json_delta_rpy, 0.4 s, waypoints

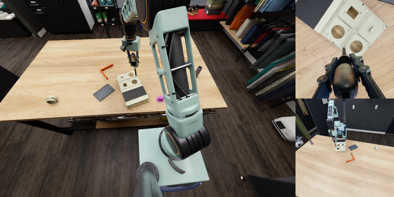R 571 173 933, 1 1 -100, 31 95 1, 30. Base. Camera -14 129 1427, 50 -5 -87, -9 -100 0

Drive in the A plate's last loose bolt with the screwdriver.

{"arm": {"position": {"x": 0.2, "y": -0.5, "z": -5.0}, "rotation": {"roll": 0.1, "pitch": 0.1, "yaw": 0.0}, "grip": 0.14}, "base": {"forward": 0.0, "left": 0.2, "turn_left": 0.0}}
